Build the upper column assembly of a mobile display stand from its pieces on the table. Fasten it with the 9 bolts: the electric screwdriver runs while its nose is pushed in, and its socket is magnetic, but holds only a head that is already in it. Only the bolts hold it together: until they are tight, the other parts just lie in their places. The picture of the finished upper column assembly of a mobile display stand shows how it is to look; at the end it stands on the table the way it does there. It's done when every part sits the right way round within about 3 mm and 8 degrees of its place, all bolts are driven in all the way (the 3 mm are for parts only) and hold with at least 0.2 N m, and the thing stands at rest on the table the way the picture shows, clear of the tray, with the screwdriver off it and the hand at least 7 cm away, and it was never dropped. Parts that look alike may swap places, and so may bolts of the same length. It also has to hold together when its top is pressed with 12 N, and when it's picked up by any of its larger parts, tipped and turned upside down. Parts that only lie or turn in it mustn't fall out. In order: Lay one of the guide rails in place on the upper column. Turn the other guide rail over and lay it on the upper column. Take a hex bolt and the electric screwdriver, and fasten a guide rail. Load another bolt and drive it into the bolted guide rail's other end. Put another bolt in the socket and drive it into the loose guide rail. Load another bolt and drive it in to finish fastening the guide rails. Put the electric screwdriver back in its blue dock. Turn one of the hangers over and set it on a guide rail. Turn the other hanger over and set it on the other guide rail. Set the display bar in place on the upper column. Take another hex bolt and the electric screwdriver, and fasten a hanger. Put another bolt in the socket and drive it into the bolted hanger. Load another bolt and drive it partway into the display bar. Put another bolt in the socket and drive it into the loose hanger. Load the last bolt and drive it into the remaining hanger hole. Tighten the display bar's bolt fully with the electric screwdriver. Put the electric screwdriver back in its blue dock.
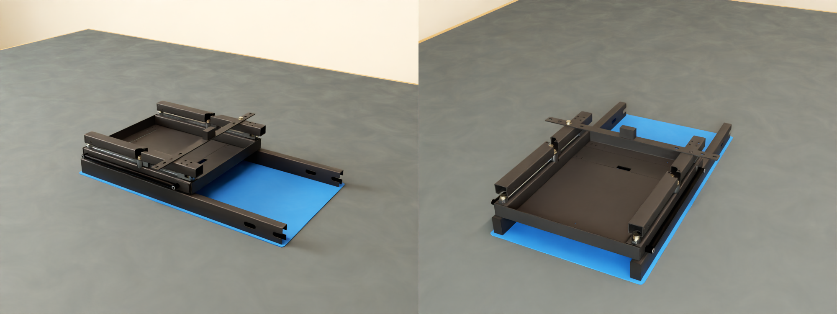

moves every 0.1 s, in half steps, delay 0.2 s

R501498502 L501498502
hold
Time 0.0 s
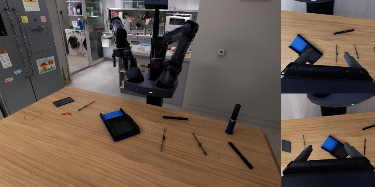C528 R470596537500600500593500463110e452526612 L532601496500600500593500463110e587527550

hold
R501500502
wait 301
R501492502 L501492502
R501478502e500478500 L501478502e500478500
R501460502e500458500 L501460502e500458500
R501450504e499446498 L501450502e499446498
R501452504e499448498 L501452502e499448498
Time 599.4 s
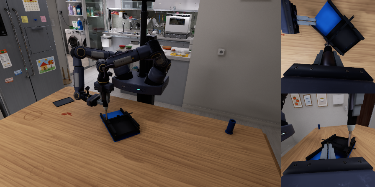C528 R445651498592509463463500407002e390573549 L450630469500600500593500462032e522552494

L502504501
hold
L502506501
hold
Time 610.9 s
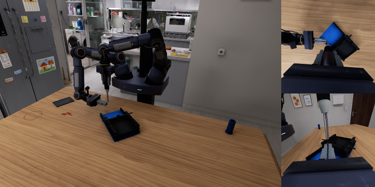C528 R445651498592509463463500407002e390573549 L447613497500600500593500462032e525537505

L488504510
L495506505
R502498501 L501504502
L503504503
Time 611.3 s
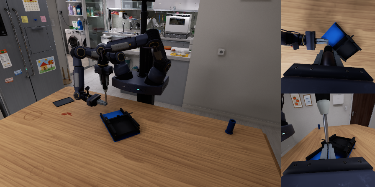C528 R445651498592509463463500407002e390573549 L444614498500600500593500462032e521538505

L503504503
R502496501 L502504501
L504506501
L504508501
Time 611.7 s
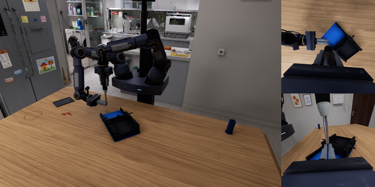C528 R445652498592510463463500407003e390573549 L444615499500600500593500462032e521539505

hold
L502506501
hold
hold
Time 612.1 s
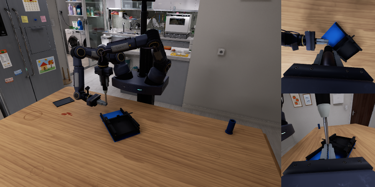C528 R445652498592510463463500407003e390573549 L444616498500600500593500462032e521539505

hold
hold
L501498502
L501496502
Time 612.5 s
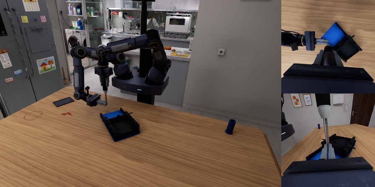C528 R445652498592510463463500407002e390573549 L444616498500600499593500462032e521539505

L501496502
hold
hold
hold
hold
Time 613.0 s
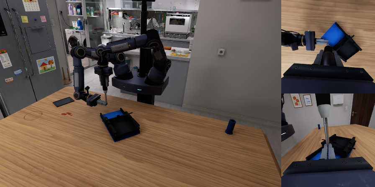C528 R445651498592509463463500407002e390573549 L444616498500600499593499462032e520539505

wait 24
R502498501500500500514
R502498501500500500511
hold
hold
R501500502
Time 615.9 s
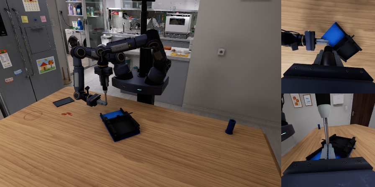C528 R445651498592509463463500407008e390573549 L444616498500600500593500462032e520539505

R493498506 L508494498
R482498509 L515492494
R463496517502500501500 L529490486
R448498523507502502500 L542492480
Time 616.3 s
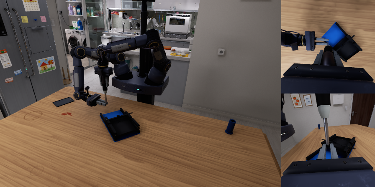C528 R444651499592509463463500407013e390573549 L444616498500600500593500462032e521539505

R437502534521506507500 L558498471
R429508545535510513503 L571506466e558496486
R428512553550514517500 L580510461
R425516558562518520500 L584512458
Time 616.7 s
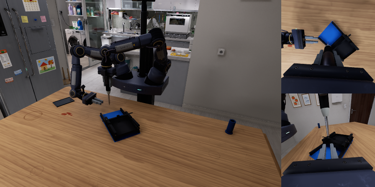C528 R432652504591516462460508409013e388567554 L454615493500600500593500462032e532536503

R422518561566520521500 L588514459
R418518562566524521503 L587516461
R414518565565528524495 L583518462
R416518565561532525500 L572516468
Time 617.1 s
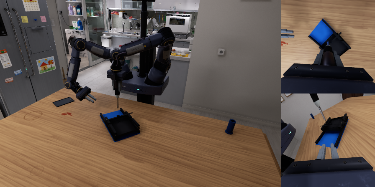C528 R418655515583541463448534422016e391558557 L469618485499600500593500462032e542535503

R414518565558538528500e531464493 L557516474e536506496
R414516563553542527505 L540514480
R414516563552544529500 L526512489
R414518563550546530500 L515508494
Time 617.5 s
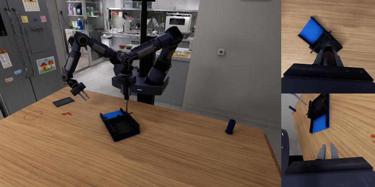C528 R400659528565569470426551457011e396549558 L483622478500600500593500462032e553534503

R418518564546548531500 L506504498
R416516565540552532500
R414514565535556536500
R414512565531556537500
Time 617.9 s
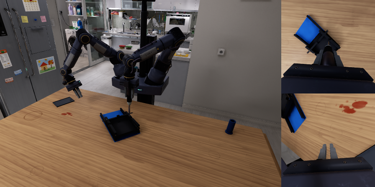C528 R382663541541589480409542502011e402545555 L487625476500600500593500462032e555535503

R421512559528550534500
R432518552525544530500
R452526536519532522500
R473532522510518514500
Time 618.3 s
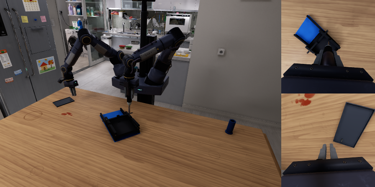C528 R364666554512599492412514545011e405545551 L487625476500600500593500462032e555535503

R490530509
R497522503501502502500
R500510500
R502502499
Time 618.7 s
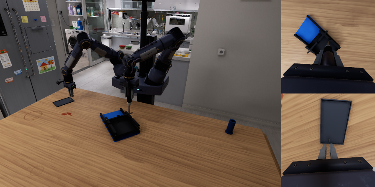C528 R357672559500600500419501559011e404551547 L487625476500600500593500462032e555535503

hold
hold
hold
hold
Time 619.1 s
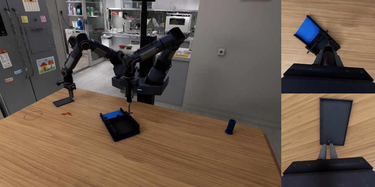C528 R357673559500600500419500559011e403552547 L487625476500600500593500462032e555535503

hold
hold
hold
hold
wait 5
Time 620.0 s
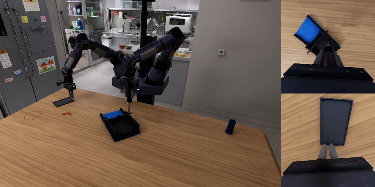C528 R357673559500600500419501559011e403552547 L487625476500600500593500462032e555535503

hold
hold
hold
hold
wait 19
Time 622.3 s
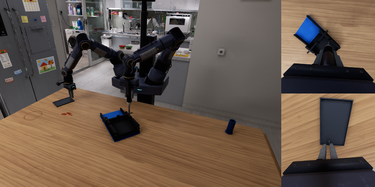C528 R357673559500600500419501559011e403552547 L487625476500600500593500462032e555535503

hold
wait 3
L505496503
L512498507
L520502511
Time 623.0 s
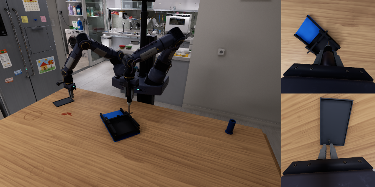C528 R357673559500600500419501559011e403552547 L487625476500600500593500462032e555535503

L522510513
L521516509
L514520504
L507522502
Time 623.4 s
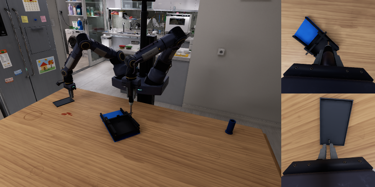C528 R357673559500600500419501559011e403552547 L490627478500600500593500462032e557534504

L502516501
L502508501
L502502501
hold
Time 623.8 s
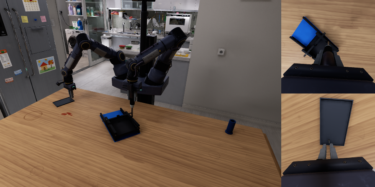C528 R357673559500600500419501559011e403552547 L491631478500600500593500462032e557535503

L502500501
L500500500
L501500502
L501500502
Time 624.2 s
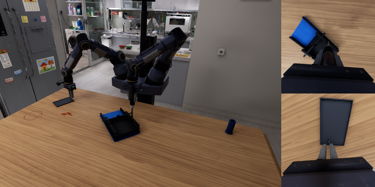C528 R357673559500600500419501559011e403552547 L491632478500600500593500462032e557535503

hold
L502500501
hold
hold
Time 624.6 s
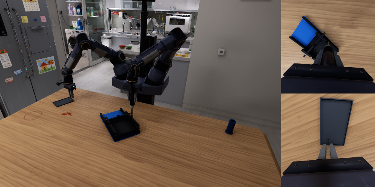C528 R357673559500600500419501559011e403552547 L491632478500600500593500462032e556536503

hold
hold
hold
hold
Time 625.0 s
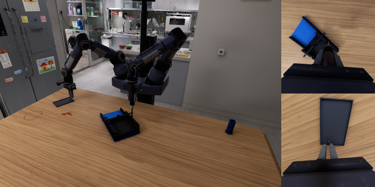C528 R357673559500600500419501559011e403552547 L491632478500600500593500462032e557536503

hold
hold
hold
hold
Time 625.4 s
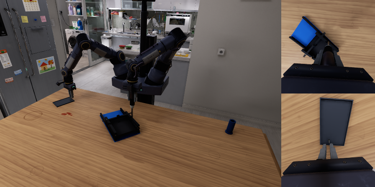C528 R357673559500600500419501559011e403552547 L491632478500600500593500462032e557536503

hold
hold
L501498502
L501494502
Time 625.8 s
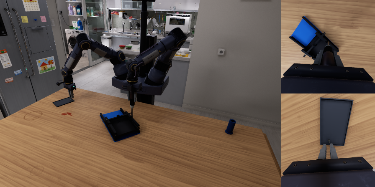C528 R357673559500600500419501559011e403552547 L491632478500600500593500462032e557536503

hold
L501492502
L501494502500500500500
hold
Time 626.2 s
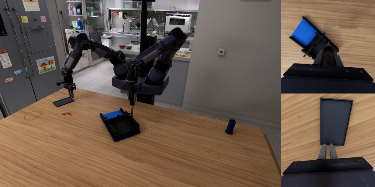C528 R357673559500600500419501559011e403552547 L491631478500600500593500462032e556535503

hold
L502496501
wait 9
L501498502
hold
L501500502
L503500503
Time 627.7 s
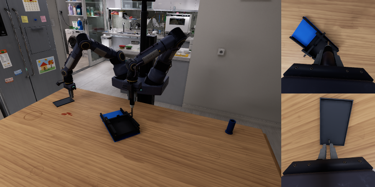C528 R357673559500600500419501559011e403552547 L491631478500600500593500462032e556535503

L503500503
L503500503
L502500501
L501500502
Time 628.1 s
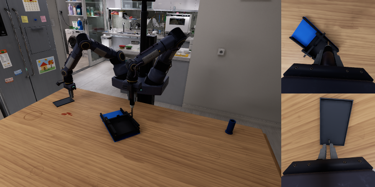C528 R357673559500600500419501559011e403552547 L491632479500600500593500462032e556535503

L501502502
hold
L502502501
hold
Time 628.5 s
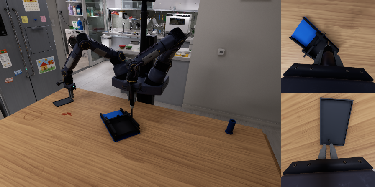C528 R357673559500600500419501559011e403552547 L491632479500600500593500462032e556535503

hold
hold
hold
hold
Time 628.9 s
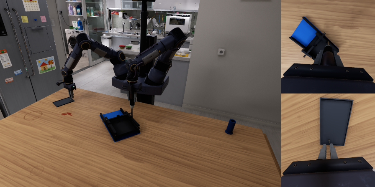C528 R357673559500600500419501559011e403552547 L491632479500600500593500462032e556535503

hold
hold
hold
hold
